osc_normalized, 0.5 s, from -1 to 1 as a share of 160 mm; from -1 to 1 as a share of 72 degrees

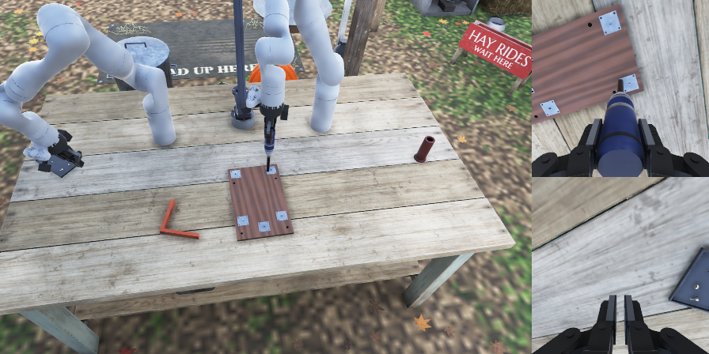R 245 -611 860, -15 23 -96, -45 -88 -14, 7. L 309 61 982, 1 0 -100, -96 29 -1, 34. Camera 1171 -114 1844, -61 12 -78, 15 99 3

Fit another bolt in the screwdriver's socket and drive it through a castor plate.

[-0.406, -0.510, -0.093, -0.081, 0.024, -0.343, 0.80, 0.000, 0.000, 0.000, 0.000, 0.000, 0.000, 0.99]
